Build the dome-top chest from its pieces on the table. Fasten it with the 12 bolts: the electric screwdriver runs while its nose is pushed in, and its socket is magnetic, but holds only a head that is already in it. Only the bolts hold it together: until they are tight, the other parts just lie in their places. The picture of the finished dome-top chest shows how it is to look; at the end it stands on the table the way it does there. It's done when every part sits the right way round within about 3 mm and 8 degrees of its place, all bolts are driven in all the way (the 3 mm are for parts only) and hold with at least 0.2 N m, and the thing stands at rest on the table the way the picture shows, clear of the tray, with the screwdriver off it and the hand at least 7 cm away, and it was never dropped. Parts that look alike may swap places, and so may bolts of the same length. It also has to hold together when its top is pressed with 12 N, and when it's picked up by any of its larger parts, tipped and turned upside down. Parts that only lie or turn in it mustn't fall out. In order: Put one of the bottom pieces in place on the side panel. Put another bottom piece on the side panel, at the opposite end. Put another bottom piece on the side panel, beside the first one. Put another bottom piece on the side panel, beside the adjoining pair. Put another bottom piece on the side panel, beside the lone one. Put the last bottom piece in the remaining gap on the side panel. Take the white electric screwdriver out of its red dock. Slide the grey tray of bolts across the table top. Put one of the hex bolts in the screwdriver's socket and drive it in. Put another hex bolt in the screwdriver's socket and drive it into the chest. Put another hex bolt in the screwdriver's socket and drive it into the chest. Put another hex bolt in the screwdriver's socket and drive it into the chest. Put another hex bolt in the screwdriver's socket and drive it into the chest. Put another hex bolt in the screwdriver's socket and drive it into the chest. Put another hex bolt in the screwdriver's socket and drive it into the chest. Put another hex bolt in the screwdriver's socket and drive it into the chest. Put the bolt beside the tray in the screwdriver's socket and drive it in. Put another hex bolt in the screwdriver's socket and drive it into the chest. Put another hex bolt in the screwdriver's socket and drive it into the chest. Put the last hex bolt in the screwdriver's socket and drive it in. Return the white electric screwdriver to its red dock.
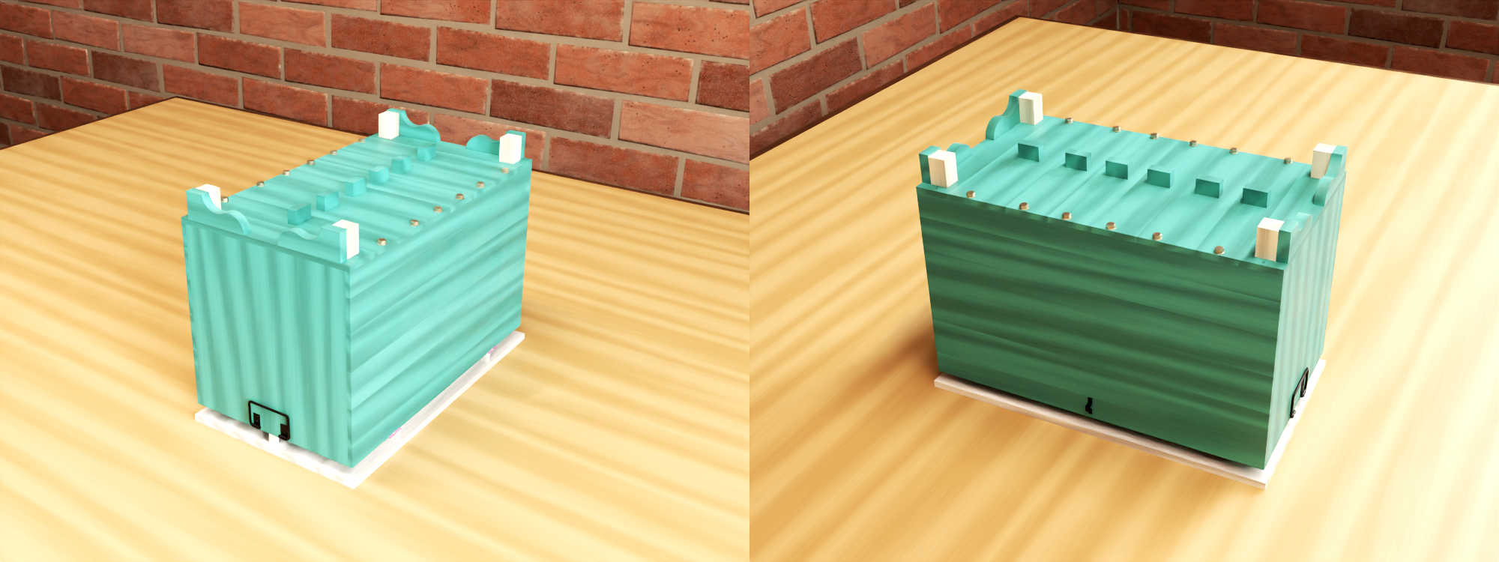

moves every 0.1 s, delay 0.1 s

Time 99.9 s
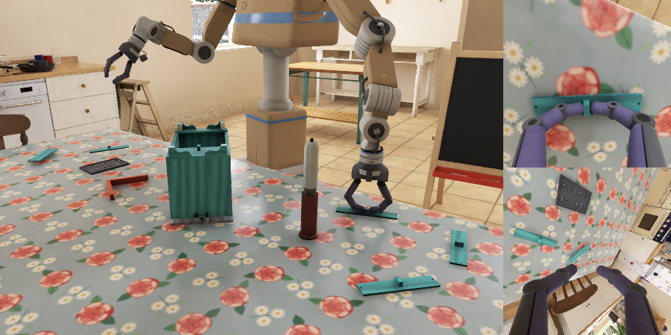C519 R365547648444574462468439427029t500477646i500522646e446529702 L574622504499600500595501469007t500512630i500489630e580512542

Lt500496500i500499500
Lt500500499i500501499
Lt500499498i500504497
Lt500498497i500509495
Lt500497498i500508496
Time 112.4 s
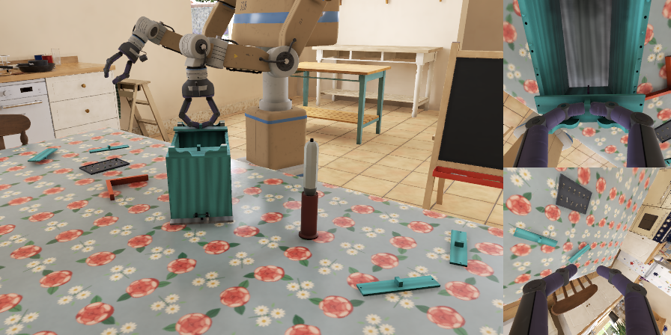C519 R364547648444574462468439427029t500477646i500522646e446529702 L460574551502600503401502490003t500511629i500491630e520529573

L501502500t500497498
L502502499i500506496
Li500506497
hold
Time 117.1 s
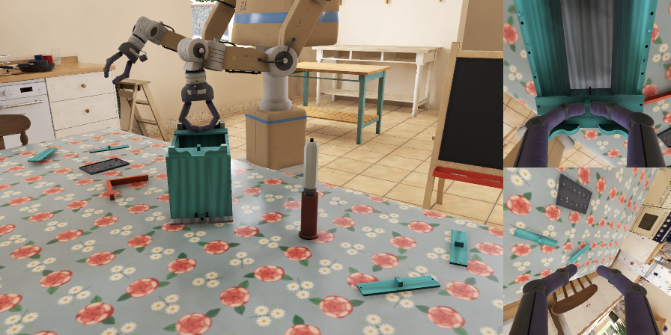C519 R364547648444574462468439427029t500477646i500522646e446529702 L460577551505600502401505491003t500511630i500491630e520528573

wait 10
Lt500496498
hold
hold
hold
hold
Lt500498499i500504498
Lt500499500i500501500
Lt500502500i500498500
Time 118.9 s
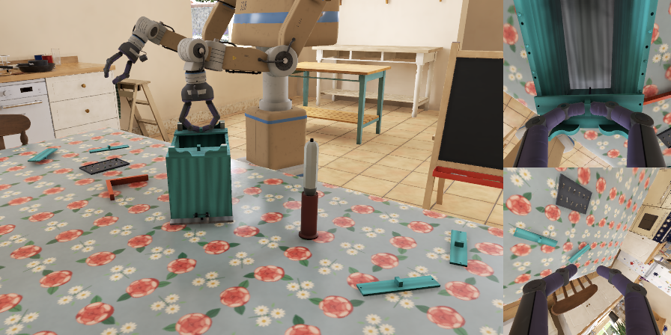C519 R364547648444574462468439427029t500477646i500522646e446529702 L460577551505600502401505491003t500511630i500491631e520528573

Lt500504500i500496500
Lt500509500i500491499
Lt500510500i500490500
Lt500505500
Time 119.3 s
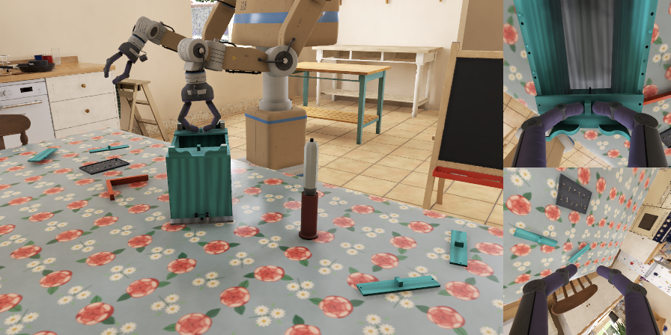C519 R364547648444574462468439427029t500477646i500522646e446529702 L460577551505600502401505491019t500519630i500484630e520528573

Li500496500
Li500499500
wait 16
L501498504
L500498509
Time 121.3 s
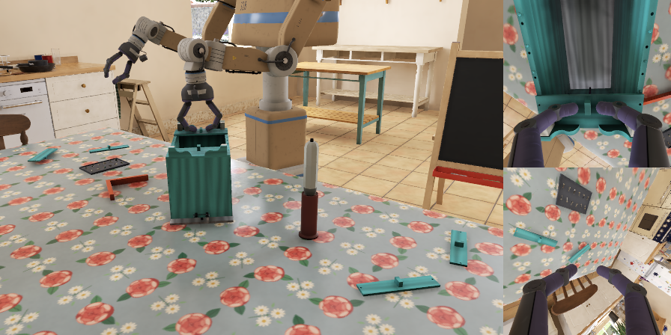C519 R364547648444574462468439427029t500477646i500522646e446529702 L460577551505600502401505491024t500521630i500480631e520528573

L500498509
hold
hold
hold
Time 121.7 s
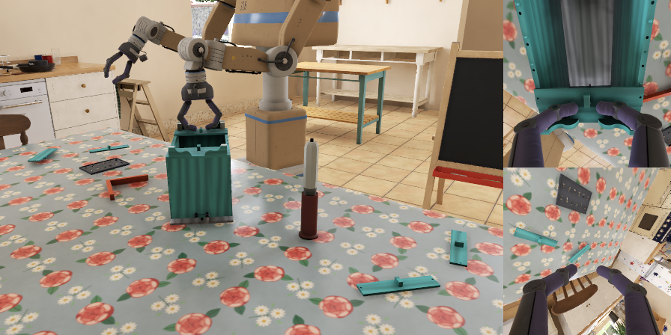C519 R364547648444574462468439427029t500477646i500522646e446529702 L460576554505600502401505491024t500521630i500480631e520528574

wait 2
L501499500
L501500500
L501501500
L501501501
L501501501
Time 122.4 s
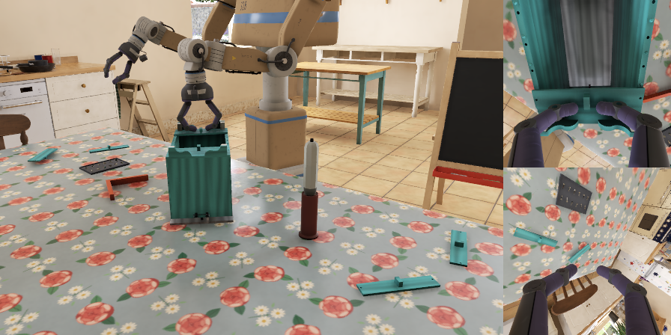C519 R364547648444574462468439427029t500477646i500522646e446529702 L460577553505600502401505491024t500520630i500480631e520528574

L502502500
hold
L502501500
hold
Lt500501501
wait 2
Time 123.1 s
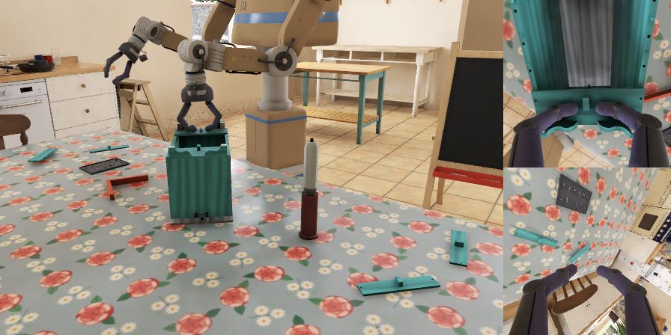C519 R364547648444574462468439427029t500477646i500522646e446529702 L460578554504600502401505491024t500520629i500480631e520528574

hold
Le495496496
hold
hold
hold
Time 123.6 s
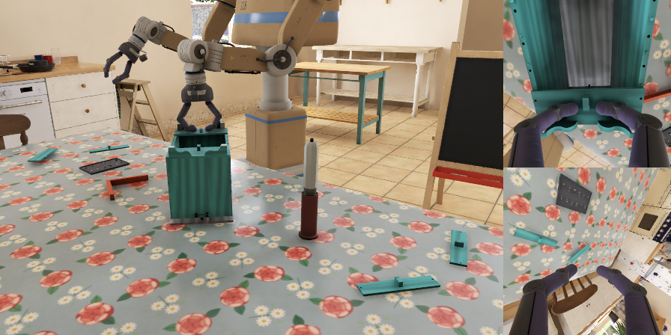C519 R364547649444574462468439427029t500477646i500522646e446529702 L460578554504600502401505491024t500520629i500480631e519528573

hold
hold
hold
hold
hold
hold
hold
Lt500501502
hold
hold
hold
hold
Lt500501502
hold
hold
hold
Lt500502502
hold
hold
hold
Lt500501501
Lt500500501
hold
Lt500500501
hold
hold
hold
hold
hold
Lt500501501
hold
hold
hold
Lt500501501
hold
hold
hold
Lt500502502
hold
hold
Lt500501502
Lt500501501
Lt500500501
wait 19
Lt500500502
hold
hold
hold
hold
hold
hold
hold
hold
Lt500501501
hold
hold
hold
hold
hold
hold
hold
hold
hold
hold
hold
hold
hold
hold
hold
hold
L503495500
L502487500
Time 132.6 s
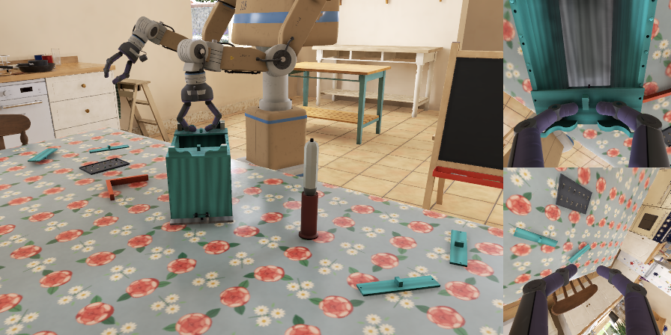C519 R364547649444574462468439427029t500477646i500522646e446529702 L460577554504600502401505491024t500521630i500480631e519528573

L500479498499503502500
L498476496498508505500t500500499
L493476489495514509500t500499499
L486477479492519513500
